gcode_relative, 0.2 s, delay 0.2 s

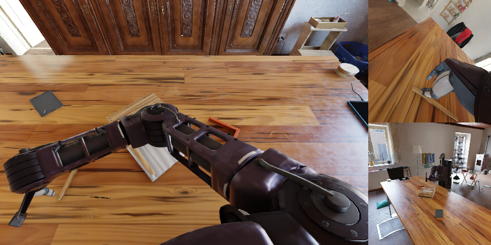R 377 277 72, 1 0 -100, 52 85 0, 13, tips 12 21 105, 13 58 106, 5 36 62, -8 34 55, -18 32 50. Base. Head -24 53. Camera 119 -30 545, 55 -24 -80, -41 -91 0

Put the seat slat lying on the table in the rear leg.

G91 G1 X0.5 Y-0.1 Z19.5
